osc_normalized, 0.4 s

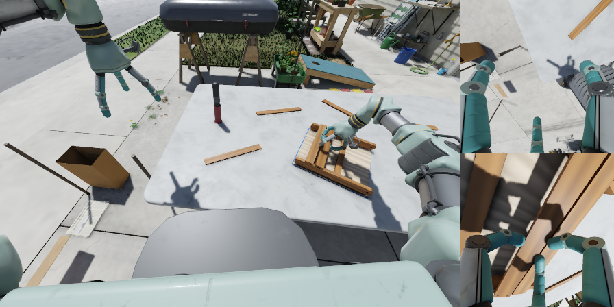R 579 -485 812, 12 31 -94, 56 76 33, 35, tips 0 -29 132, 19 15 131, -18 15 131. L 553 281 1098, 0 0 -100, 0 -100 0, 142, tips 0 82 147, 71 -41 147, -71 -41 147. Base. Head -3 51. Camera 103 -5 1359, 63 -3 -77, -5 -100 0

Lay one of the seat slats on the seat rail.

[0.000, 0.000, 0.000, 0.000, 0.000, 0.000, 0.24, 0.000, -0.050, 0.020, 0.065, 0.025, 0.029, -0.063, 0.026, 0.034, 0.000, 0.000, 0.000, 0.000, 0.000, 0.000, -1.00, 0.000, 0.000, 0.000, 0.000, 0.000, 0.000, 0.000, 0.000, 0.000, 0.000, 0.000, 0.000, 0.000, 0.000]
